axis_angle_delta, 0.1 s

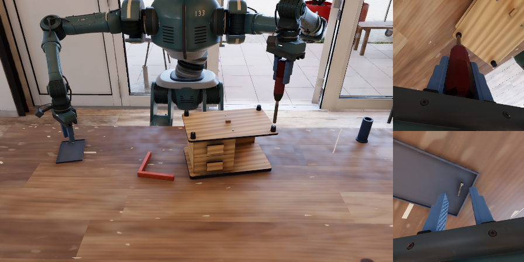R 338 -464 39, 0 -1 -100, -68 -73 1, 35. L 487 318 360, 0 0 -100, -82 -57 0, 31. Base. Camera 1442 70 753, -85 -1 -53, -2 100 0

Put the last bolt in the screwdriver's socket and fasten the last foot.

right position: 0.2 0.1 0.0; rotation: 0.00 0.00 1.00 20.5
left position: 0.1 0.0 0.7; rotation: -0.29 -0.38 -0.88 0.1; gripper: 0.0
base: 0.0 0.0 0.0
